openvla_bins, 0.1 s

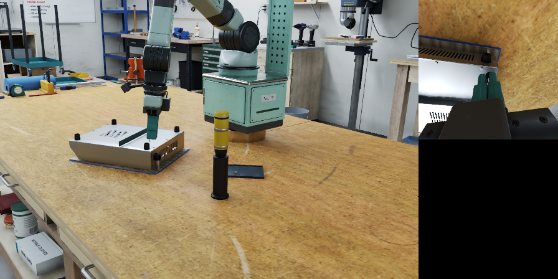R -170 -15 1231, -10 95 29, -1 29 -96, 6. Camera 1217, 1 -96 -29

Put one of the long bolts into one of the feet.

126 128 128 128 128 128 1
